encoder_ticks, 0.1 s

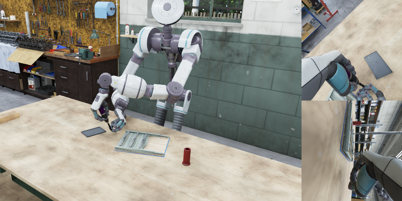R joints 25 29 -39 106 -2 -26 -30, 677 -53 798, 84 -14 -53, 27 95 17, 0, tips 24 50 133, 28 65 135, 9 54 86. L joints 71 11 -56 80 42 -96 38, 732 -67 922, -42 10 -90, -88 19 43, 23, tips 21 -30 153, 34 -72 154, 8 -75 154. Torso joints 526. Base. Camera 1921 1086 1608, -79 -52 -33, -56 83 3
2332,2377,1599,3258,2030,1753,1706,0,24,50,133,28,65,135,9,54,86,2857,2178,1411,2953,2526,953,2483,23,21,-30,153,34,-72,154,8,-75,154,526,0,0,2048

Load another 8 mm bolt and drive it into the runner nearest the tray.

2333,2377,1599,3259,2031,1752,1706,0,25,54,130,28,63,135,9,54,86,2857,2177,1411,2953,2526,953,2482,8,25,-67,141,30,-55,147,7,-57,145,526,0,0,2048
